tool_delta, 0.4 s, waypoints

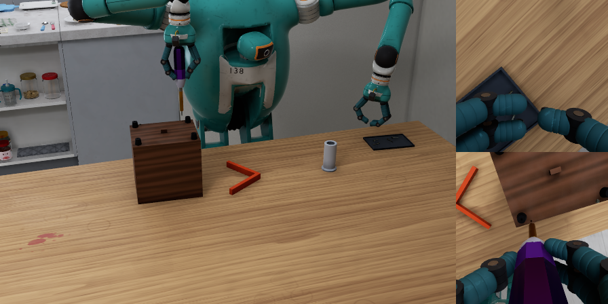R -143 558 1623, -2 100 1, -100 -2 4, 21, tips 0 -19 145, 12 18 146, -12 20 146. L 466 811 1817, -15 99 -4, -85 -11 51, 8, tips 0 13 130, 12 -12 130, -12 -12 131. Base. Camera 1650, -1 45 89, 100 1 0

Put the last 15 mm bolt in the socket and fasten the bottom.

R500500499500500500485t500526487i500479492m500477491 L405436533511489503501t500499500i500500500m500500500
